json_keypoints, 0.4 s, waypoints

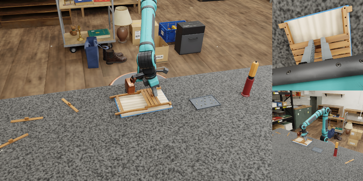R 509 -256 50, 6 24 -97, 96 -27 0, 17. Base. Camera 1378 -928 855, -69 43 -58, 53 85 0
{"arm": {"points": [501.7, -285.5, 166.3, 491.9, -251.4, 50.2, 527.1, -261.2, 50.1]}, "base": [0.0, 0.0, 0.000]}

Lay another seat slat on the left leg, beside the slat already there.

{"arm": {"points": [501.6, -283.8, 165.0, 484.3, -247.7, 49.0, 534.0, -261.5, 48.7]}}
